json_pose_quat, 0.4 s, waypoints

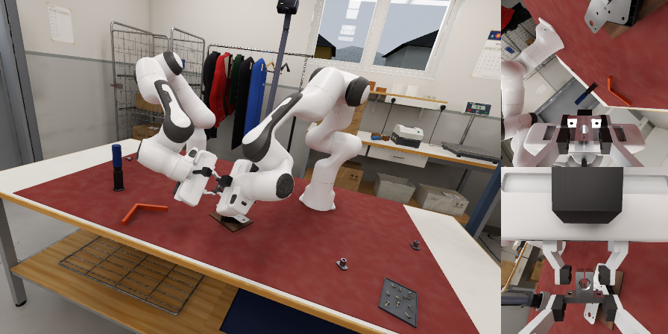R 520 -20 189, -41 81 -41, 71 0 -71, 41. L 528 14 196, -42 -81 -41, 70 -1 -71, 32. Camera 1262 304 576, -90 -25 -35, -31 94 13
{"right": {"position": [0.520, -0.020, 0.189], "rotation": [0.539, -0.705, -0.458, -0.058], "gripper": 0.041}, "left": {"position": [0.528, 0.014, 0.196], "rotation": [0.053, 0.459, 0.702, -0.542], "gripper": 0.032}}

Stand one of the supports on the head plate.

{"right": {"gripper": 0.031}, "left": {"position": [0.525, 0.010, 0.195], "rotation": [0.053, 0.458, 0.703, -0.541]}}
